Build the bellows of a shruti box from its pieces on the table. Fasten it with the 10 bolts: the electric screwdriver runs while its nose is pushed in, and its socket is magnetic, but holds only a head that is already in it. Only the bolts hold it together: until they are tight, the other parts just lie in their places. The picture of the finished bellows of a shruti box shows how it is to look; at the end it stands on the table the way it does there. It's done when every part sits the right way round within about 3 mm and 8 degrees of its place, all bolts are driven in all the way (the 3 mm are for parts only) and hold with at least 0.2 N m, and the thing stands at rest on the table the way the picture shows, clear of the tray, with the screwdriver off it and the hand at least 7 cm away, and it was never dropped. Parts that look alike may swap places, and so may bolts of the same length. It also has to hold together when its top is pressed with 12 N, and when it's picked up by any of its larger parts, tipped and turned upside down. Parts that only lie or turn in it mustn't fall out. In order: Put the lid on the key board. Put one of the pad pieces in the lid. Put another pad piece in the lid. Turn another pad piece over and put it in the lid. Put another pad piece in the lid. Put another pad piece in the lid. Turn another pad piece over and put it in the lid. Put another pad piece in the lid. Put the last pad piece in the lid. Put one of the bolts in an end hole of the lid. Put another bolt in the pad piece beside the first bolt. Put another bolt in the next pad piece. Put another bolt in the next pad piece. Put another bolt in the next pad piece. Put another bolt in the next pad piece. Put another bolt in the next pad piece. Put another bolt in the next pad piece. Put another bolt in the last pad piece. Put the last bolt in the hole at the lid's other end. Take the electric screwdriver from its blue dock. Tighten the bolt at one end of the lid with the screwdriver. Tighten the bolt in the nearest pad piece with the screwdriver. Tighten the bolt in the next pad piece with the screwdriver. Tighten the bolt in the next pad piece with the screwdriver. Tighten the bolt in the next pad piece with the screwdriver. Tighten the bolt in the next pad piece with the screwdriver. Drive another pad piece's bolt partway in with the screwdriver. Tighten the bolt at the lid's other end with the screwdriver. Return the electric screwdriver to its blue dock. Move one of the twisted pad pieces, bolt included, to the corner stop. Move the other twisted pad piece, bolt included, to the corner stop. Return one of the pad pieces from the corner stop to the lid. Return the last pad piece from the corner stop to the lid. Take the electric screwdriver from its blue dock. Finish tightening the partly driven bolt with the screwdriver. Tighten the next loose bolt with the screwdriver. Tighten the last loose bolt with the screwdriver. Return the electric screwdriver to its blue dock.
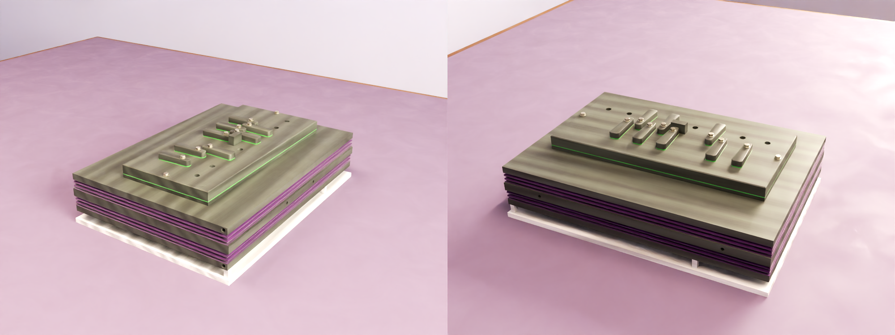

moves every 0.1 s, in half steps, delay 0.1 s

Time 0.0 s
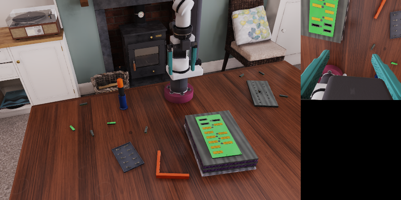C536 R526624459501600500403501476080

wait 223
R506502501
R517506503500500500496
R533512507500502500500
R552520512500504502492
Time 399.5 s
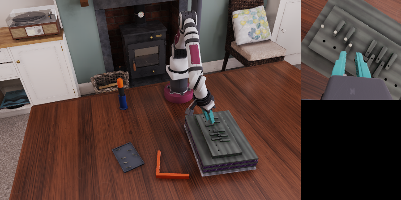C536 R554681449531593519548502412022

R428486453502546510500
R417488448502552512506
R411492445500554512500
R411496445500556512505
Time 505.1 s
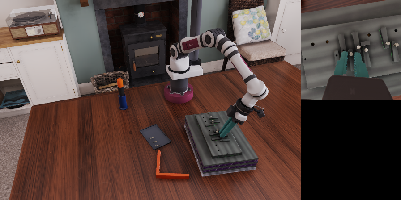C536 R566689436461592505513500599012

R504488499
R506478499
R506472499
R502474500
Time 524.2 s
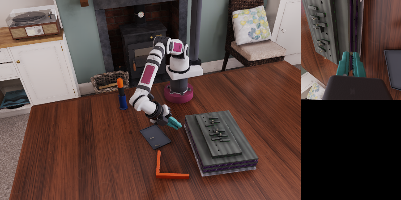C536 R527678440559577525425564481006

R558478485453448487500
R558484485453448487500
R560490485453448487500
R561496487451448487500
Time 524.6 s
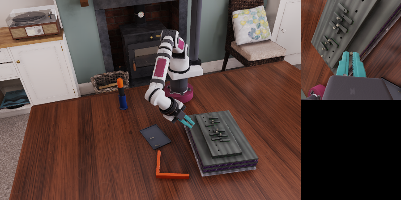C536 R540675437557579521449554433006

R561500489452448489500
R561504490452448489500
R564510492454448489500
R564514492454450491500
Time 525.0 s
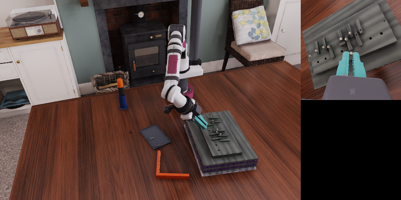C536 R552676435557581515481531407006

R559516491458456492500
R547522493465464493500
R532528495475474496500
R516528496486486498500
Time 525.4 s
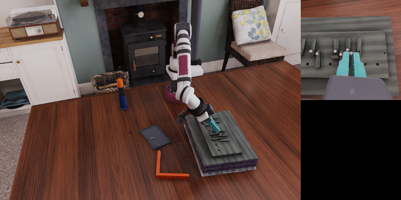C536 R563682434557582510511505401006

R506526497494494499500
R502518498496498499500
R500510500
R500504500500500500500
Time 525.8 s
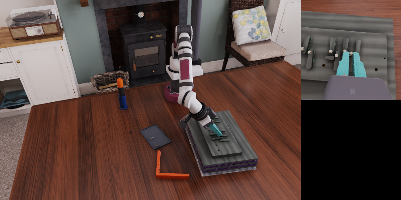C536 R564685433557581509512502401006

hold
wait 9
R500502500
R500504500
R500506500
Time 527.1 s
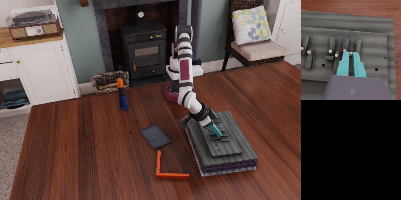C536 R564685433557582509513502401006

R498508500
R498508500
R498506500
R500506500
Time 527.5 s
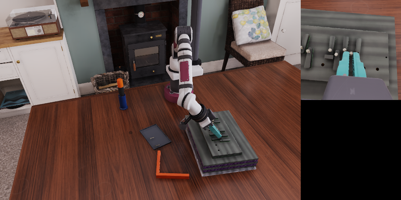C536 R563687433557581509513502401006

R500504502
R500502502
R500502500
hold
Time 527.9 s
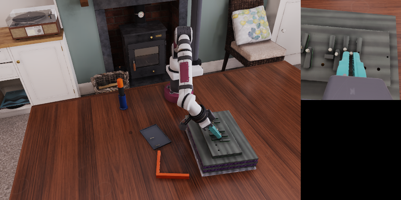C536 R563688434557582509513502401006

hold
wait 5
R500502500
R502504500
R502506500
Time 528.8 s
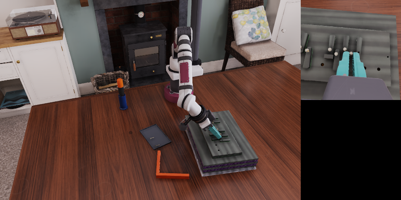C536 R564688434557582509513502401006

hold
R500504498
hold
R500502500500500500514
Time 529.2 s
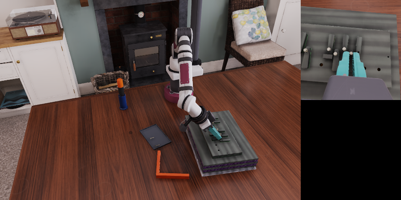C536 R564689433557582509513502401006

R500500500500500500506
hold
hold
hold
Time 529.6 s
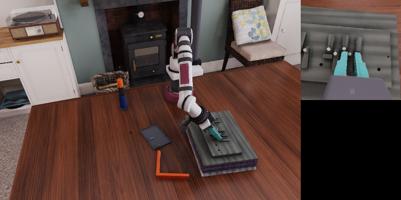C536 R564689433557582509513502401012

R498496500
R496492499
R493484497
R491476497
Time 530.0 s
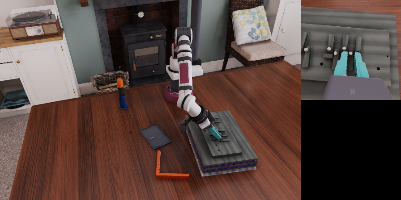C536 R563687433557582509513502401012

R492474499
R494480501
R498488500
hold
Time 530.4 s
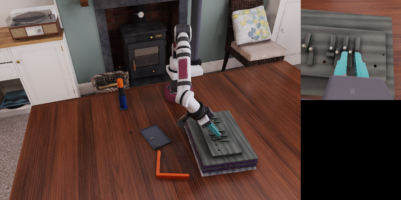C536 R561683433557582509512502401012

hold
hold
hold
hold
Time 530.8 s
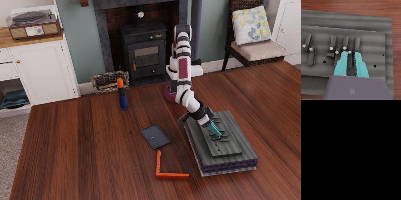C536 R562683433557582509513502401012

hold
hold
hold
hold
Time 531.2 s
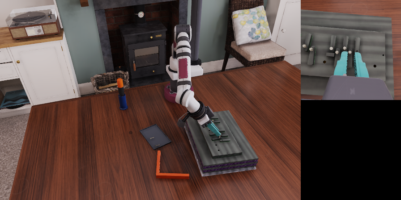C536 R562683433557582509513502401012

hold
hold
hold
hold
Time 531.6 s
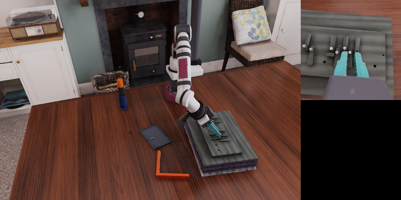C536 R562683433557582509513502401012

hold
hold
hold
hold
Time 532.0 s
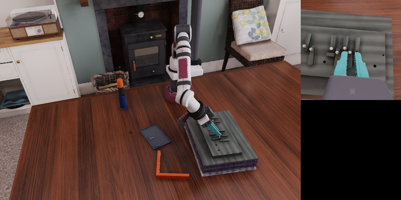C536 R562683433557582509513502401012

hold
hold
hold
hold
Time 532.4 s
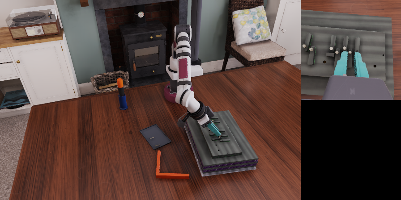C536 R562683433557582509513502401012

hold
hold
hold
hold
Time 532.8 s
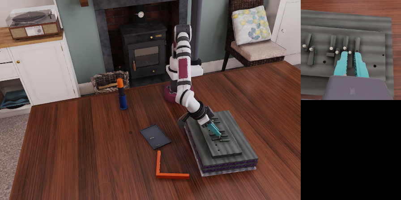C536 R562683433557582509513502401012

hold
hold
R498500502502502500500
R494498503504506501500
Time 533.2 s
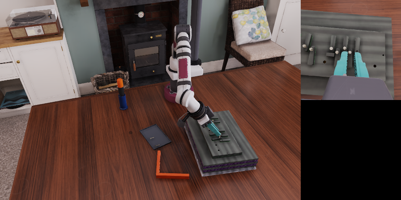C536 R561683433557581509511503401012

R484494504510512502500
R470492505521522503500
R457492507529530506500
R445490511538540508500
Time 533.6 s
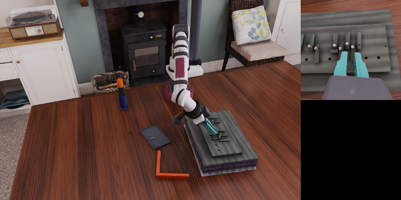C536 R555681434557582512496517402012

R438490516544546509500
R436492518546550509500
R438496520548550511500
R438498520549550513500
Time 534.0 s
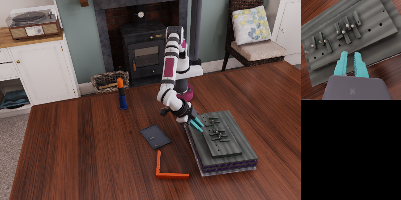C536 R542679437557580519460546421012

R436500520549550513500
R439504524547550513500
R441508523547550513500
R439514524547550513500
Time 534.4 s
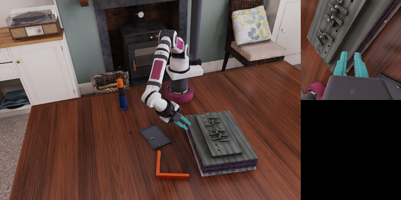C536 R526680442558577525430563468012

R439518524547550515500
R443522525547548515500
R443524527547548515500
R443528527547548515500
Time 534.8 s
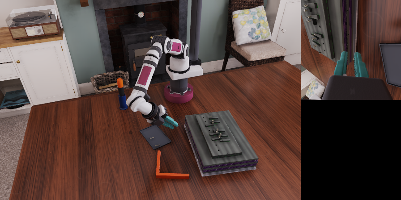C536 R515685447560575530420559512012

R443534525547548517500
R445538523545548517500
R447538524545548517500
R451538524547548517500
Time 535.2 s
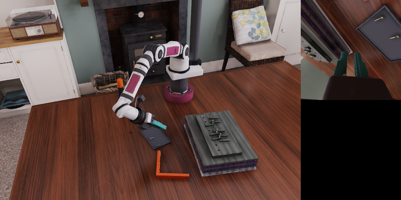C536 R501693453563570533430533563012

R455538523545546515500
R459540521539542514500
R464540518532534513500
R474536514524524508500
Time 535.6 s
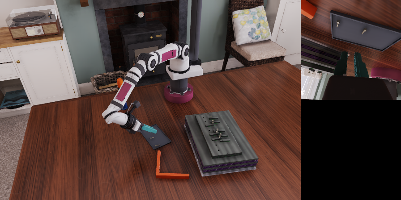C536 R494701457566567533449508585012

R485528510515514506500
R493520505
R498512500500502502500
hold
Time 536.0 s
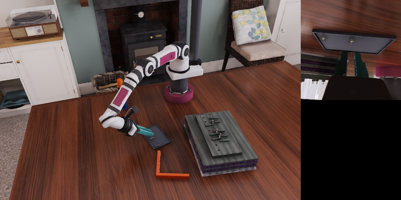C536 R491706458567567533455501589012

hold
hold
hold
hold
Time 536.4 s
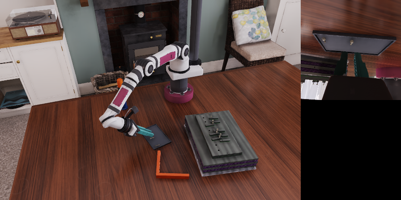C536 R491706458566567533455501589012

hold
hold
hold
hold
